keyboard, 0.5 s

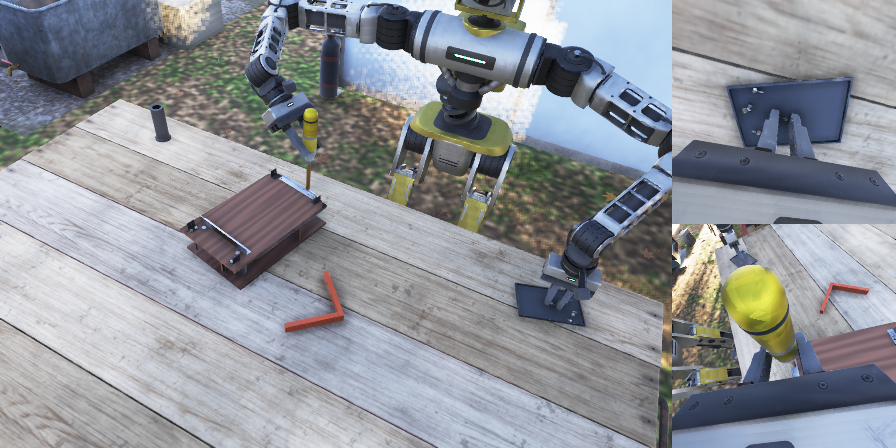R -22 697 968, 57 65 -50, -66 0 -75, 33. L 559 905 699, 0 100 0, -90 0 44, 16. Base. Camera 921, 4 70 71, 100 -6 0

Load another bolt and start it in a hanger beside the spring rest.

R> x10 L> a1 r6 s1 z2
